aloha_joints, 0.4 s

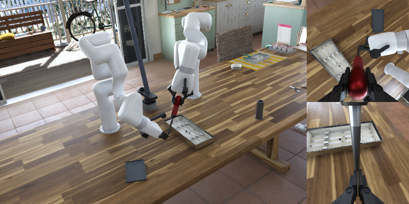R joints -3 2 8 149 79 43 -139, 436 -187 80, 18 69 -70, 97 -26 0, 2. L joints 25 14 18 98 14 60 5, 457 -97 267, -7 -32 -95, -52 -80 31, 35. Camera 1476 -857 920, -76 46 -46, 55 83 -8
[0.436, 0.245, 0.322, 1.702, 0.241, 1.053, 0.079, 0.39, -0.054, 0.036, 0.137, 2.609, 1.383, 0.746, -2.419, 0.02]

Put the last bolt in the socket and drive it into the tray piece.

[0.489, 0.242, 0.266, 1.701, 0.253, 1.055, 0.646, 0.00, -0.055, 0.036, 0.137, 2.609, 1.383, 0.747, -2.420, 0.00]
